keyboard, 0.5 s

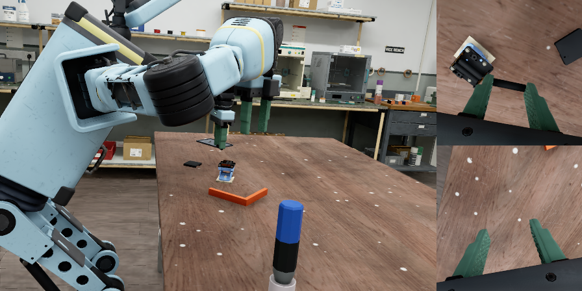R 95 165 888, -1 100 0, 69 0 73, 54. L 28 312 1329, 0 100 0, -34 -1 94, 42. Base. Camera 422, 2 23 97, 100 -7 0

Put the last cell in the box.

R> d9 s109 e7 z5 L> d20 f13 s48 e27 x13
